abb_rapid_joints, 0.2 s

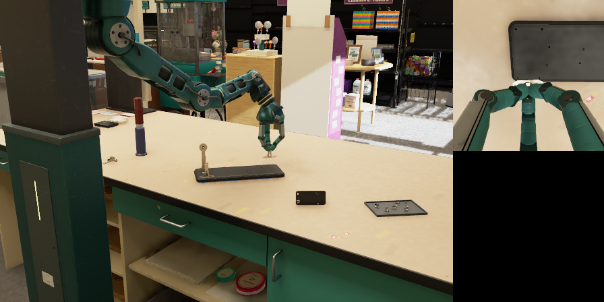R joints 10 50 52 -36 -83 -116, 640 -159 90, 1 0 -100, -27 96 0, 2, tips 0 -9 152, 7 4 152, -9 5 153. Torso joints 623. Base. Camera -728 -957 543, 78 56 -28, 58 -81 -1
MoveAbsJ [9.5,49.5,52.1,-35.9,-83.1,-116.3], vmax, fine, tool0;
g_MoveTo 1.6;
Set_thumb [0.0,-8.5,152.0];
Set_index [7.5,4.3,152.4];
Set_middle [-8.7,5.0,152.7];
Set_torso [622.8];
Set_base [0.0,0.0,0.0];

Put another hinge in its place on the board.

MoveAbsJ [9.5,51.5,53.2,-35.8,-86.1,-118.3], vmax, fine, tool0;
g_MoveTo 0.0;
Set_thumb [0.0,-7.0,151.6];
Set_index [5.1,3.1,151.1];
Set_middle [-5.3,3.4,151.2];
Set_torso [594.9];
Set_base [-0.1,0.0,0.0];
